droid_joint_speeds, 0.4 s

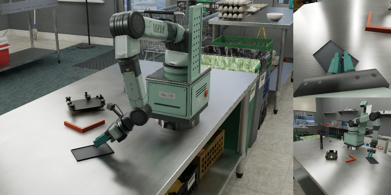R joints -78 67 12 117 -110 64 0, 176 380 32, 78 18 -60, 23 -97 0, 15. Camera -629 1469 713, 44 -83 -35, -88 -47 -2

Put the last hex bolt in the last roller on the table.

[0.00, 0.04, -0.01, -0.01, -0.02, 0.00, 0.02, 0.84]
